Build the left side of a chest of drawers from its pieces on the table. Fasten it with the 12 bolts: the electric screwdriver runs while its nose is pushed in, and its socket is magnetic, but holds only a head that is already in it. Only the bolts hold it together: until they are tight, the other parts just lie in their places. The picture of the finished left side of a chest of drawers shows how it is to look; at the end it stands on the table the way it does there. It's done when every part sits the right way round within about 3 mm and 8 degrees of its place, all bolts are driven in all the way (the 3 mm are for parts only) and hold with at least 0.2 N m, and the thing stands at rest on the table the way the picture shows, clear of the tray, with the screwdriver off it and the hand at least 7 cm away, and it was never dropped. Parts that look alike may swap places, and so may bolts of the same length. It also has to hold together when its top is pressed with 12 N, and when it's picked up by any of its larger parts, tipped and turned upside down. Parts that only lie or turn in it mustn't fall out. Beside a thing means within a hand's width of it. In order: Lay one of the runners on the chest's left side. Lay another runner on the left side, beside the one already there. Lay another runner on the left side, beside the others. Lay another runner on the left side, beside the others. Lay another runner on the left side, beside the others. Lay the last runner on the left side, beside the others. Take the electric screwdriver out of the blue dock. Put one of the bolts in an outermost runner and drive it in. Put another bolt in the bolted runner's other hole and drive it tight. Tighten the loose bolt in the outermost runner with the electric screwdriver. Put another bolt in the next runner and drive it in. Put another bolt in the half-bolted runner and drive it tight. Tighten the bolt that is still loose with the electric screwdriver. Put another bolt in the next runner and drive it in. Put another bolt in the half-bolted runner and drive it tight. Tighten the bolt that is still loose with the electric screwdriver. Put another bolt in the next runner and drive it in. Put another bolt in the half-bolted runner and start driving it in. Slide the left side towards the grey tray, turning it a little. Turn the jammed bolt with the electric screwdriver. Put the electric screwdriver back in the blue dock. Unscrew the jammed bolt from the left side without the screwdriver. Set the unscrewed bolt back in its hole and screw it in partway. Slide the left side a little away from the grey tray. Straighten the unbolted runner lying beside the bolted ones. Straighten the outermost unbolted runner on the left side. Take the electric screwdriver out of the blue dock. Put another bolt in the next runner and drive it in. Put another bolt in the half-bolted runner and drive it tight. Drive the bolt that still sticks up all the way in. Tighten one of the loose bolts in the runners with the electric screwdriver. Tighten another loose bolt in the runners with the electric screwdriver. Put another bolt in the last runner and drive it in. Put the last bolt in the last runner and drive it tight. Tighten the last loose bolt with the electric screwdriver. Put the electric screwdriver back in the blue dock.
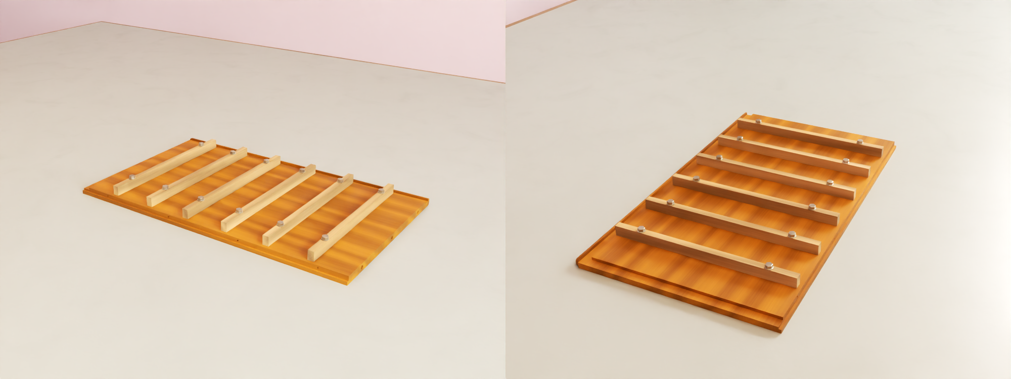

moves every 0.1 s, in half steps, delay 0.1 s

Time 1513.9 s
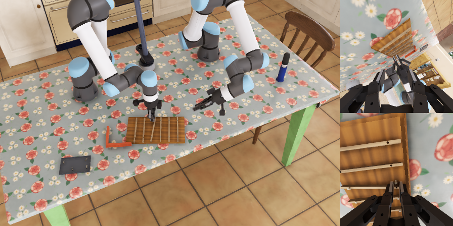C547 R471838555501600499514500599012 L526811548417556501469456416051

L412556507529490513500
L413558510530490511500
L415558510530490511500
L414558512530492511500
